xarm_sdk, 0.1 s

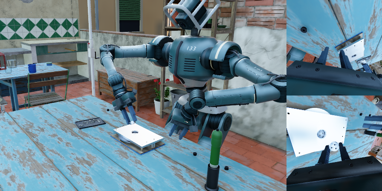R 435 -14 104, -1 59 -81, -29 77 57, 30. L 355 195 83, 0 -47 -88, 71 -62 33, 36. Base. Camera 1112 856 567, -62 -72 -30, -76 65 1
right.set_servo_cartesian([435.2, -14.3, 103.9, 144.9, 9.6, -165.9])
right.set_gripper_position(232)
left.set_servo_cartesian([354.9, 194.7, 83.5, 159.3, 19.2, 41.5])
left.set_gripper_position(278)
base.move(0.0, 0.0, 0.0)

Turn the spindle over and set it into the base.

right.set_servo_cartesian([426.0, -13.0, 98.2, 160.1, 11.8, -150.0])
right.set_gripper_position(185)
left.set_servo_cartesian([326.1, 239.8, 69.7, 172.1, 8.1, 44.0])
